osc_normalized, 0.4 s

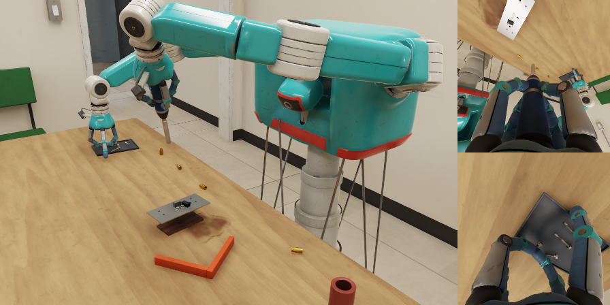R 483 -565 779, 0 0 -100, -96 27 0, 0, tips 0 -5 111, 76 0 122, 0 6 110, -76 0 122. L 490 -57 1070, -29 -41 -87, 96 -7 -28, 23, tips 0 18 123, 19 0 122, 0 -19 122, -18 0 123. Base. Camera 860 783 1315, -51 -77 -38, -83 55 1

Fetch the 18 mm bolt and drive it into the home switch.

[-0.010, 0.085, 0.371, 0.053, -0.033, -0.199, 1.00, 0.000, 0.000, 0.000, 0.000, 0.000, 0.000, 0.000, 0.000, 0.000, 0.000, 0.000, 0.000, 0.000, 0.000, 0.000, 0.000, 0.000, 0.000, 0.86, 0.000, -0.006, -0.006, 0.000, 0.000, 0.000, 0.000, 0.000, 0.000, 0.000, 0.000, 0.000, 0.000, 0.000, 0.000]
